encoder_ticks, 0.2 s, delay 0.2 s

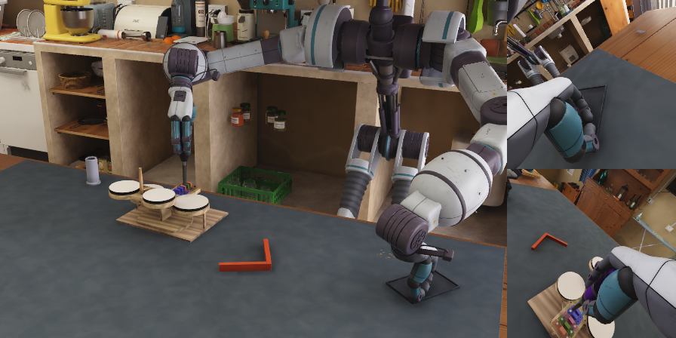R joints 47 74 -10 118 73 -68 12, 643 -419 977, 0 1 -100, 94 34 1, 24, tips 22 36 153, 33 80 154, 9 82 154. L joints 106 30 -98 55 101 -108 -158, 773 306 762, -2 3 -100, 100 -8 -2, 0, tips 24 -45 133, 27 -72 135, 9 -54 93. Torso joints 417. Base. Camera 2017 472 1547, -84 -41 -37, -44 90 0
2580,2886,1931,3392,2877,1277,2181,24,22,36,153,33,80,154,9,82,154,3256,2387,932,2671,3202,816,250,0,24,-45,133,27,-72,135,9,-54,93,417,0,0,2048

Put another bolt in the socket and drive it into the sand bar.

2582,2886,1931,3392,2877,1276,2182,10,23,64,143,32,70,151,9,66,147,3254,2387,933,2671,3201,818,250,0,24,-45,133,27,-72,135,9,-54,93,417,0,0,2048
